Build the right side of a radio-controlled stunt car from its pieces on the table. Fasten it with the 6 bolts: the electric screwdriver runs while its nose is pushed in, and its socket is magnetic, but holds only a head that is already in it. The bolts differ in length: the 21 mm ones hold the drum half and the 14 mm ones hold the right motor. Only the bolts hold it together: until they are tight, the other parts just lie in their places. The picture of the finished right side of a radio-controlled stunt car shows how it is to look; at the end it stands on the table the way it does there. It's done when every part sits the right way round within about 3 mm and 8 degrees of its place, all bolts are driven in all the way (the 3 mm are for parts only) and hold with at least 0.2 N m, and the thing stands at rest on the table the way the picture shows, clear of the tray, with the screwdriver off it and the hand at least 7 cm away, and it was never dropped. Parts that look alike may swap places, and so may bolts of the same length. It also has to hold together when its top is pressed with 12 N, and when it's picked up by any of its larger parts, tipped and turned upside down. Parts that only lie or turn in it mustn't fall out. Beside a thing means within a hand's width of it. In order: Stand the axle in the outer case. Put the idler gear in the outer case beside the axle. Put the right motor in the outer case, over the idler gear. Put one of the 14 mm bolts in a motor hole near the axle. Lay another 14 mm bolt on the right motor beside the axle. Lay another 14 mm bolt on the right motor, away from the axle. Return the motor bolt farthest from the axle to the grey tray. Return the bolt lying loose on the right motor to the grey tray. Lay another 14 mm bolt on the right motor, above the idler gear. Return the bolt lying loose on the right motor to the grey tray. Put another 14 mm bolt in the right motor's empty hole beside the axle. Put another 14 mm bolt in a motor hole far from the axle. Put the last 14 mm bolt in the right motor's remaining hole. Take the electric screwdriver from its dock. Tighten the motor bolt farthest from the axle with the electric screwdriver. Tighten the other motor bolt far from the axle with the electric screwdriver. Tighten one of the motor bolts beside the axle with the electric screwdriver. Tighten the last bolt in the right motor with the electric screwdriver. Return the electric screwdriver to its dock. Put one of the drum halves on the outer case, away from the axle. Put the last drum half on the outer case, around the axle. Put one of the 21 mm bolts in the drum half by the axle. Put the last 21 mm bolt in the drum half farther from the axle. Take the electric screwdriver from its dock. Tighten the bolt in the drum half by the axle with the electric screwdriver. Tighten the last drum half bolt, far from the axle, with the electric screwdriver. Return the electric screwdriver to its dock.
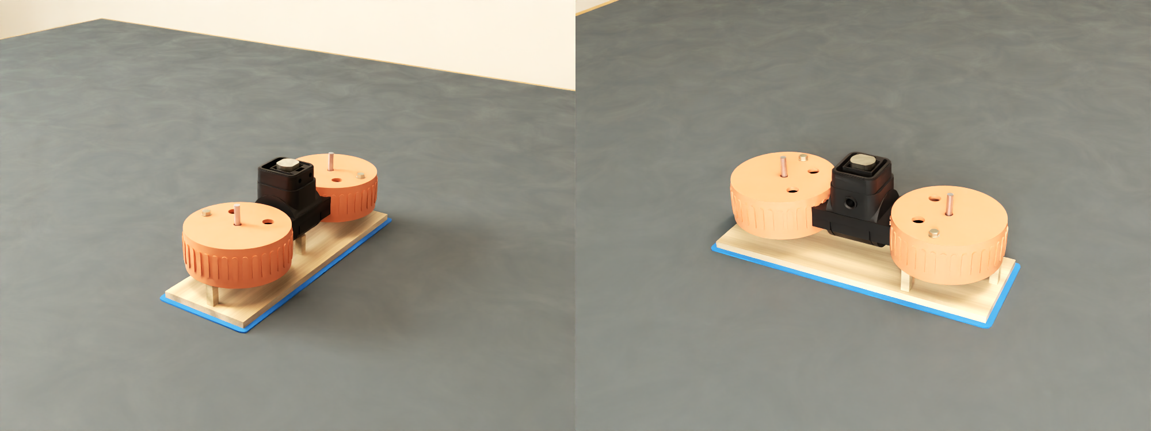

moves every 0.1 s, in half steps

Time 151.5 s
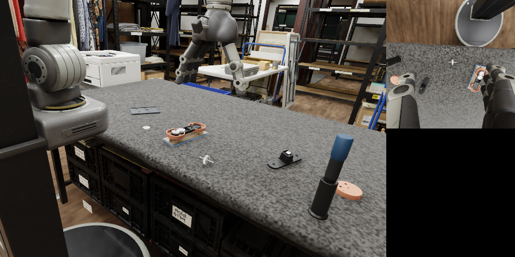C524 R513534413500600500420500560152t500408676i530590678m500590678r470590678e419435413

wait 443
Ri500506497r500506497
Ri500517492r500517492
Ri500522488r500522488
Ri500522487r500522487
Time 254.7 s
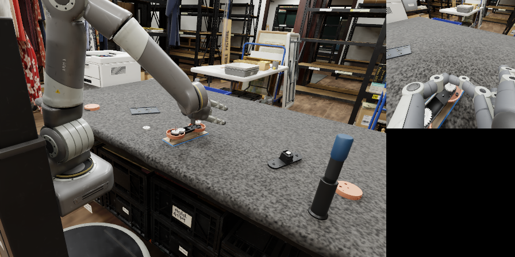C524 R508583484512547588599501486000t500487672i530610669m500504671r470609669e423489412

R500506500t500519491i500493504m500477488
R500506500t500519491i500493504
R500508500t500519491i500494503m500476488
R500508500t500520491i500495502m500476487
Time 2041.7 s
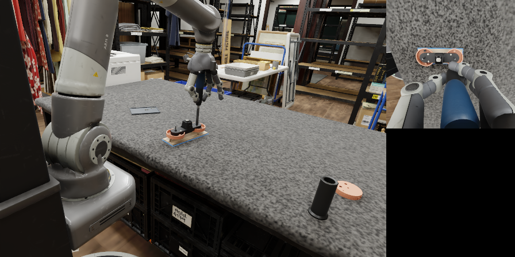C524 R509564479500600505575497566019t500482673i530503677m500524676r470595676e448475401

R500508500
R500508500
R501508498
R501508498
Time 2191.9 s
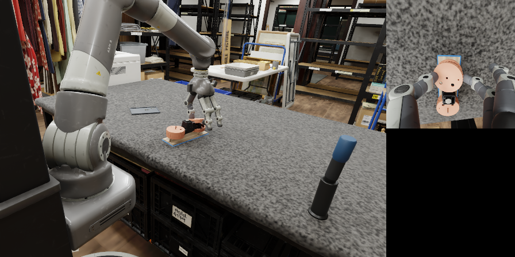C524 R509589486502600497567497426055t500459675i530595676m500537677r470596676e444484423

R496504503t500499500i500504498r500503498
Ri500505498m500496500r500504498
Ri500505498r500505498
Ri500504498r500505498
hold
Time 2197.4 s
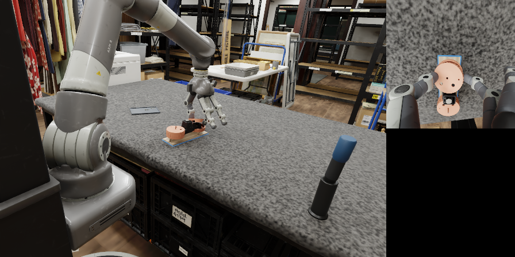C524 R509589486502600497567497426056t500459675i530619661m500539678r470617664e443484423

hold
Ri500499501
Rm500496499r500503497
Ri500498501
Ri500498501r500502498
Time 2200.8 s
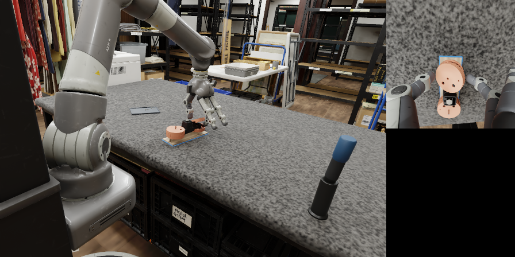C524 R509589487502600503567501426075t500450676i530624657m500548678r470624657e443482420

hold
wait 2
Rt500496500m500504500
hold
hold
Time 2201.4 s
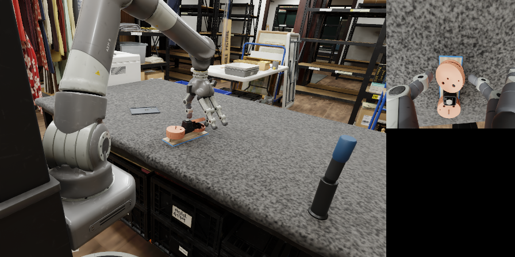C524 R509589487502600503567501426084t500445676i530624657m500553678r470624657e443482420

hold
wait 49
R498498499504502497500
R497498496509502491500
R496496495513504484500
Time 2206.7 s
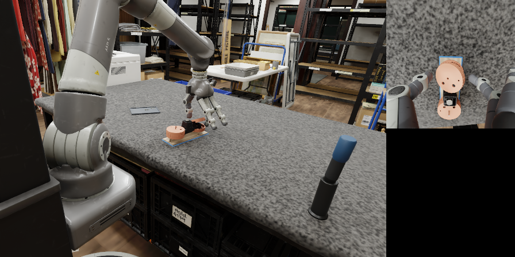C524 R509589486505600506567501426085t500445676i530624657m500553678r470624657e442481417

R494496494519506478500
R492498493521506475500
R492498493520506477500
R494500494516504484500
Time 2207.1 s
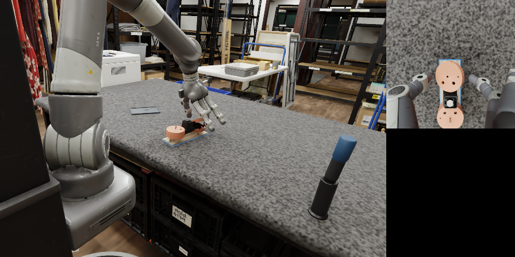C524 R508589485522596519564501423085t500445676i530625657m500553678r470624657e438476405

R495504497510504490500
R498506499
R499506502501500498500
R500506500
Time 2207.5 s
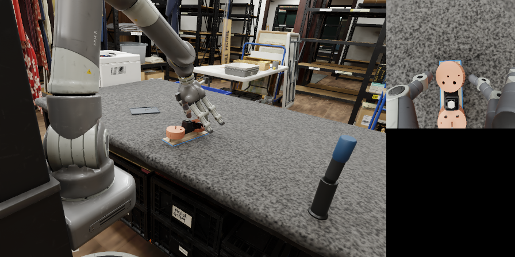C524 R507590485527593523562502422085t500445676i530625657m500553678r470624657e437475402

R501506498
R502506501
hold
hold
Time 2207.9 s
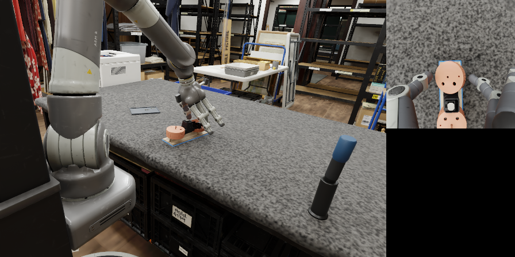C524 R507591485527593524563502422085t500445676i530625657m500553678r470624657e437475403

hold
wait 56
R500500500500498500500
R500500500500494500500
R500500500500494500500
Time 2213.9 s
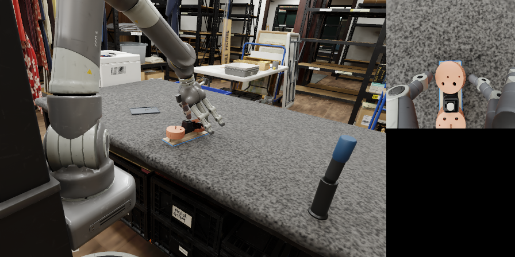C524 R507591485526593524565502424085t500445676i530625657m500553678r470624657e437475403

R500500500500496500500
R498500499
R498500499500502500500
R501500498500504500500
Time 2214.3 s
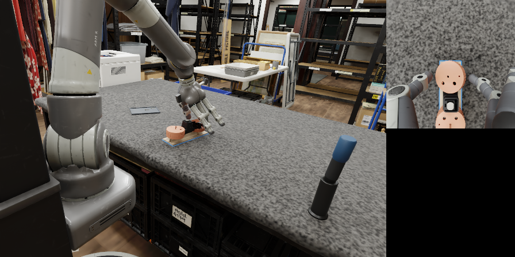C524 R507591485526593524565502424085t500445676i530625657m500553678r470624657e437475402

R501500498500506500500
R500500500500508500500
R500500500500508500500
R502500501500506500500
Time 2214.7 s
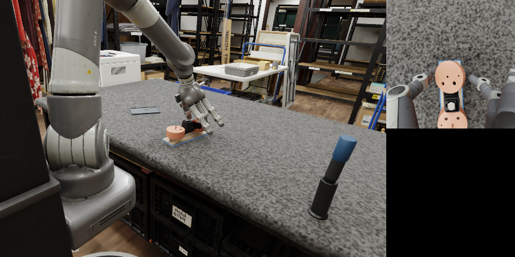C524 R507591485528593523560502420085t500445676i530625657m500553678r470624657e436475403

R502498501500504500500
hold
R502500501500498500500
R502500501500496500500
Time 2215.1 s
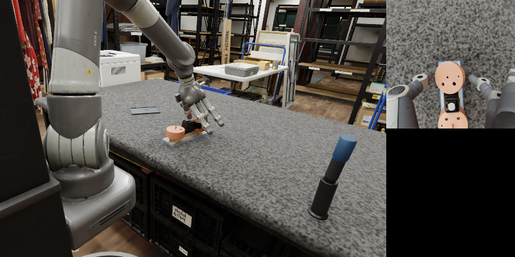C524 R508591485528593523560502420085t500445676i530625657m500553678r470624657e436475403

R500500500500494500500
R498500499500494500500
R498500499
hold
hold
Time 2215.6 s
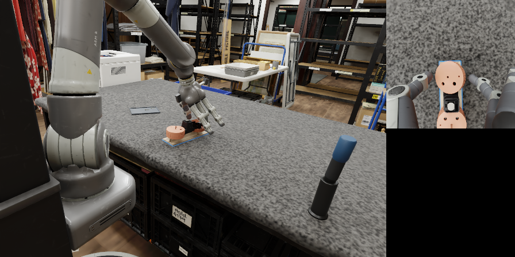C524 R507591485527593524563502422085t500445676i530625657m500553678r470624657e437475403

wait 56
R500500500500498500500
R499498502500494500500
R499498502500492500500
R500500500500492500500
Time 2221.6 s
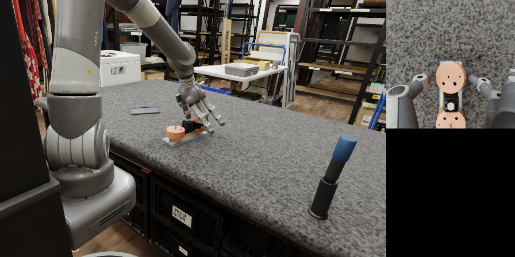C524 R507590486526593524566501424085t500445676i530625657m500553678r470624657e437475402

hold
R499500497500502500500
R498500499500506500500
R501500498500508500500
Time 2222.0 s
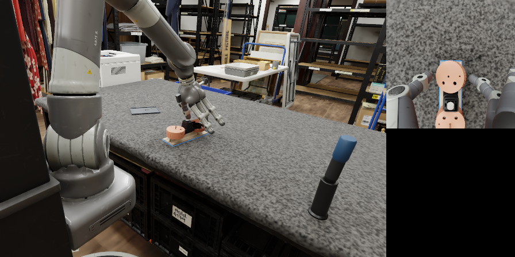C524 R507591485526593524565502424085t500445676i530625657m500553678r470624657e437475402

R501500498500510500500
R500500500500512500500
R500500500500510500500
R502500501500506500500
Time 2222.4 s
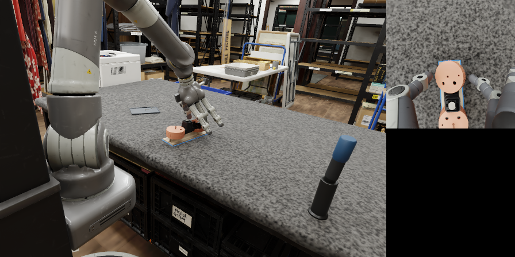C524 R507591485528593522559502419085t500445676i530625657m500553678r470624657e436475403

R502500501500504500500
R502500501500500500500
R502500501500494500500
R500500500500490500500
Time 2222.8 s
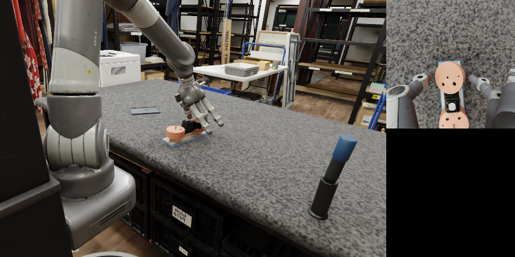C524 R508591485528593522559502420085t500445676i530625657m500553678r470624657e436475404

R500500500500492500500
R498500499
hold
hold
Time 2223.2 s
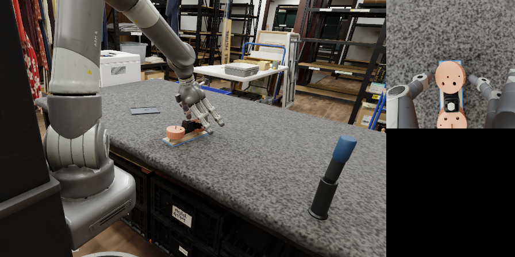C524 R507591485527593523562502422085t500445676i530625657m500553678r470624657e437475403

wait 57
R500498500
R500496500
R501494498
R501492498
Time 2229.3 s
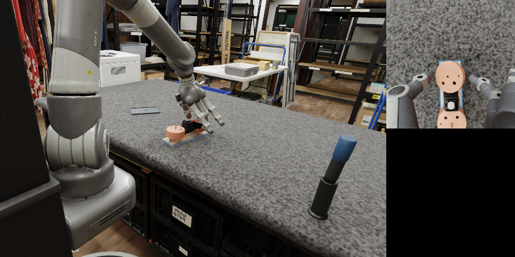C524 R507590485527593523562502422085t500445676i530625657m500553678r470624657e437475402

R502492501
R502492501
R500494500
R500496500
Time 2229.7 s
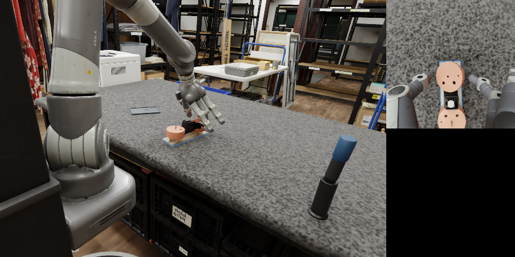C524 R507588485527593523562502422085t500445676i530625657m500553678r470624657e437474401

hold
hold
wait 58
R500504500
R501510503
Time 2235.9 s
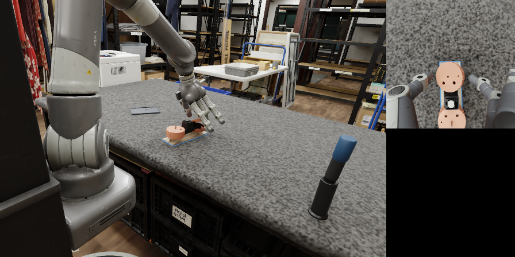C524 R508588485527593523562502422085t500445676i530625657m500553678r470624657e437475402

R501514503
R501512503
R499506502
R499504502
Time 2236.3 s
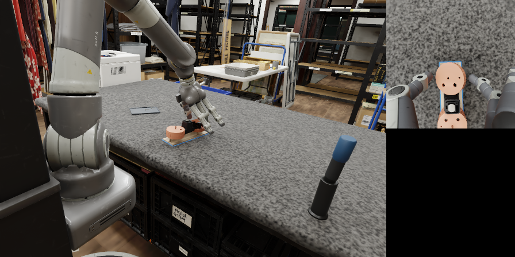C524 R508591486527593523562502422085t500445676i530625657m500553678r470624657e437475404

hold
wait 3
Rt500504500m500496500
Rt500512500m500488500
Rt500512500m500488500
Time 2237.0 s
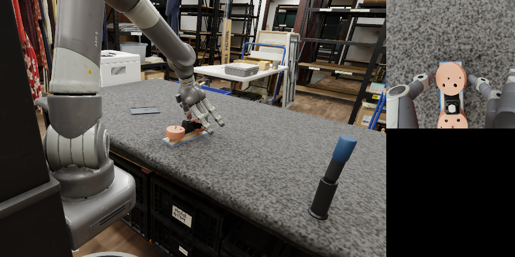C524 R508591486527593523562502422077t500448676i530625657m500549678r470624657e437475404

Rt500502500m500499500
Rt500504500i500498501m500495500r500498502
Rt500506499i500494505m500490499r500494505
Ri500493506r500493506
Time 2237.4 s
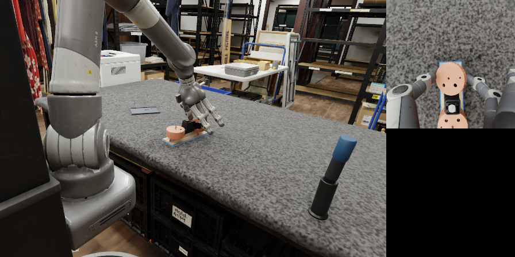C524 R508591486527593523562502422061t500456676i530622659m500540678r470622659e437475404

Rt500507499i500492506m500492499r500492506
Rt500501501i500505496m500503501r500505496
Rt500500501
hold
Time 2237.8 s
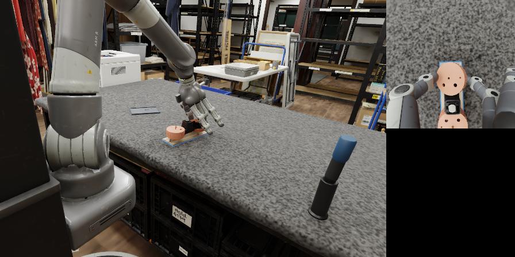C524 R508591486527593523562502422054t500459676i530622659m500537678r470622659e437475404

R500500500
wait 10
Rt500501501
hold
hold
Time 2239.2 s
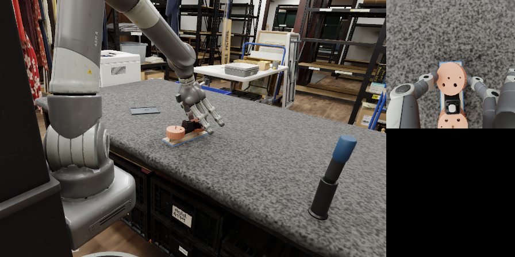C524 R508591486527593523562502422055t500459676i530624657m500538678r470624657e437475404

hold
hold
Rt500500499
hold
hold
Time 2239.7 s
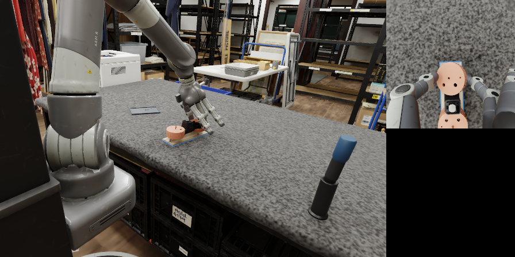C524 R508591486527593524562502422055t500459676i530624657m500538678r470624657e437475404

hold
hold
hold
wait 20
R501500498503500499500
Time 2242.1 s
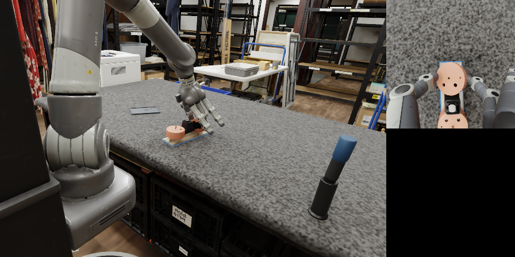C524 R508591486527593523562502422056t500459676i530624657m500538678r470624657e437475404

R501500498507500499500t500499500
R502498496512502500500
R505498496518506501500
R505498496523506499500t500501500
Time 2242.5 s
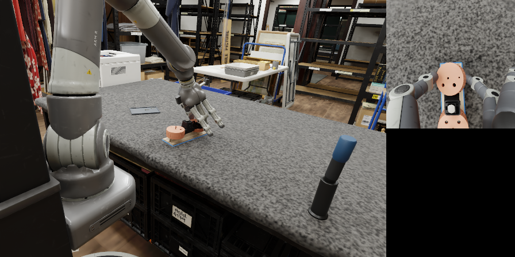C524 R508591486528591531561509421056t500459676i530624657m500538678r470624657e438474400

R503498495523506499500
R503498495519506499500
R502498496513504501500
hold
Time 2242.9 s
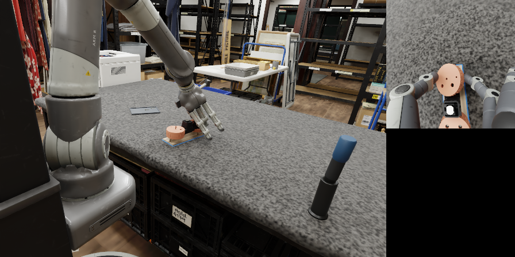C524 R509590485529586543557520421056t500459676i530624657m500538678r470624657e440473393

R503500499503500499500
hold
R500500500
hold
hold
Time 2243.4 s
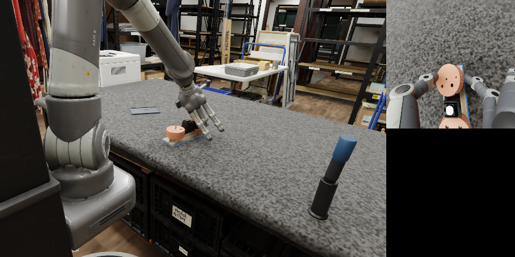C524 R509590485530585544557521421055t500460676i530624657m500538678r470624657e440473393

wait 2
Rt500496500m500504500
hold
Rm500503500
hold
Rt500492500m500508500
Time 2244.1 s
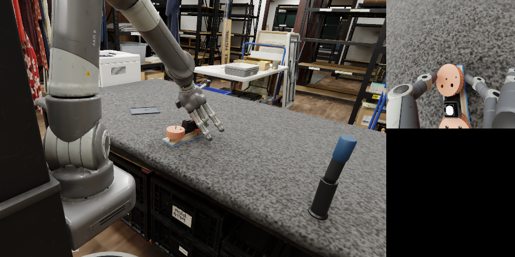C524 R509590485530585544557521421063t500456676i530624657m500542678r470624657e440473393

Rt500491500
Rt500493500m500507500
hold
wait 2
Rt500496500m500504500
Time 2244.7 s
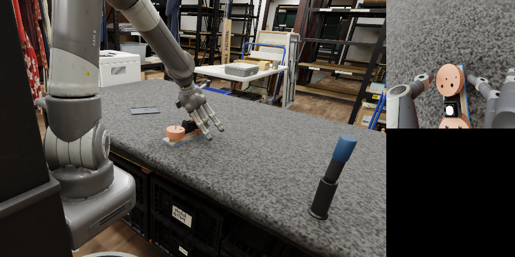C524 R509590485530585544557521421078t500448676i530624657m500550678r470624657e440473393

hold
hold
Rm500501500
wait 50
R500500500501500498500
